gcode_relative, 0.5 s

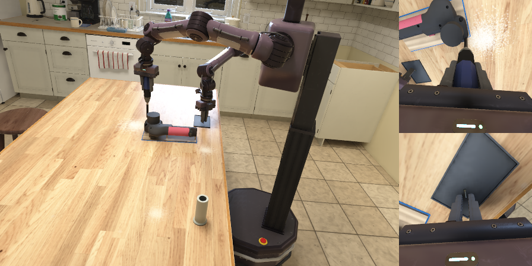R 411 -32 28, 0 0 -100, -50 -86 0, 10. L 653 183 231, 0 -11 -99, 100 8 0, 32. Base. Camera -25 1327 725, 28 -83 -48, -93 -36 9

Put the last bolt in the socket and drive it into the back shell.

T1 G91 G1 X-0.4 Y0.3 Z-12.8 A-0.1 B0.0 C-0.4 S0.3
T2 G91 G1 X-1.1 Y1.3 Z-5.7 A0.1 B-0.3 C0.0 S0.0
